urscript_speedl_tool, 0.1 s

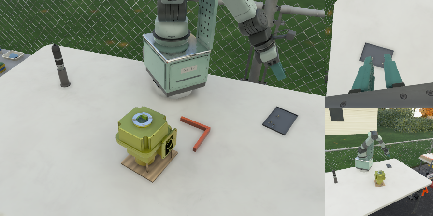R 422 566 859, 58 81 -13, -23 0 -97, 23. Camera 810, 0 65 76, 100 0 0

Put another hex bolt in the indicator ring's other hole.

speedl(in_tool([-0.018, -0.046, 0.183, 0.03, -0.59, 0.01]), a=5)
rq_move(192)
